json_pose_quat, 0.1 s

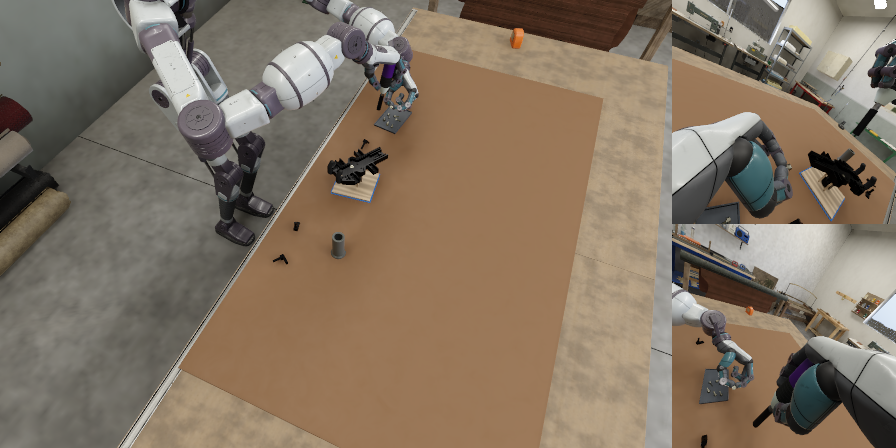R 711 4 1108, 6 14 -99, 68 72 15, 25, tips 21 37 152, 33 82 154, 9 83 154. L 706 143 894, -24 -85 -46, -97 26 2, 0, tips 25 -50 132, 28 -67 135, 9 -56 79. Base. Camera 1089 -1178 2033, -25 54 -80, 91 42 0
{"right": {"position": [0.711, 0.004, 1.108], "rotation": [0.002, 0.367, 0.927, 0.078], "gripper": 0.025, "thumb": [0.021, 0.037, 0.152], "index": [0.033, 0.082, 0.154], "middle": [0.009, 0.083, 0.154]}, "left": {"position": [0.706, 0.143, 0.894], "rotation": [0.417, 0.526, -0.675, 0.307], "gripper": 0.000, "thumb": [0.025, -0.050, 0.132], "index": [0.028, -0.067, 0.135], "middle": [0.009, -0.056, 0.079]}, "base": [0.000, 0.000, 0.000]}

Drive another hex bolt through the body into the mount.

{"right": {"position": [0.723, 0.038, 1.123], "rotation": [-0.007, 0.368, 0.927, 0.075], "gripper": 0.010, "thumb": [0.024, 0.059, 0.144], "index": [0.032, 0.071, 0.150], "middle": [0.009, 0.072, 0.150]}, "left": {"position": [0.703, 0.094, 0.915], "rotation": [0.506, 0.467, -0.643, 0.334], "thumb": [0.026, -0.057, 0.129], "index": [0.030, -0.060, 0.129], "middle": [0.009, -0.055, 0.079]}}
